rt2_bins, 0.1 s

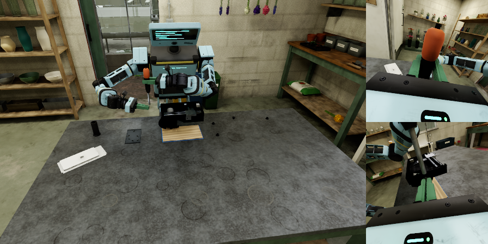R 533 -201 965, 17 97 -15, 99 -17 0, 2. L 533 -196 1138, -16 -99 0, -99 16 0, 29. Base. Camera 1697 -108 1593, -84 9 -54, 11 99 0

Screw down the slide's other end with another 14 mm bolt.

0 128 128 129 128 128 128 255 128 127 128 128 128 128 254 128 128 128
